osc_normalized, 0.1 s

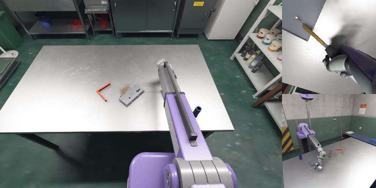R 821 -127 42, 15 -94 -30, 15 32 -93, 0, tips 36 66 102, 19 31 74, 6 29 74, -9 26 69, -20 27 69. Base. Head 1 55. Camera 29 172 894, 57 1 -82, 2 -100 0

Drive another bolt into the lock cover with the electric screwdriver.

[-0.006, -0.001, 0.001, 0.000, 0.000, 0.000, 1.00, 0.000, 0.000, 0.000, 0.000, 0.000, 0.000, 0.000, 0.000, 0.000, 0.000, 0.000, 0.000, 0.000, 0.000, 0.000, 0.000, 0.000, 0.000, 0.000, 0.000]
